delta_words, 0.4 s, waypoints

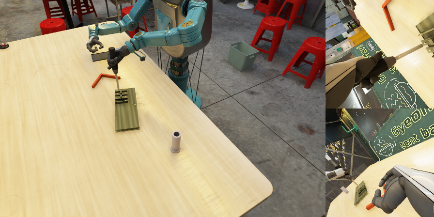R -398 704 1226, 75 20 -63, -65 4 -76, 4, tips 18 33 106, 18 60 108, 6 44 74. L -263 611 894, -33 27 -91, 92 -13 -37, 0, tips 67 -96 78, 21 -31 71, 5 -29 59. Base. Camera 833, 0 71 71, 100 -1 0

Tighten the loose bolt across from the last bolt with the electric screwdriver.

R right 0 tipaway 0t500500500i500499500m500500499 L left 5 down 22 near 33 tipaway 10 tipleft 2t498500502i500500494m500495498 B500500500
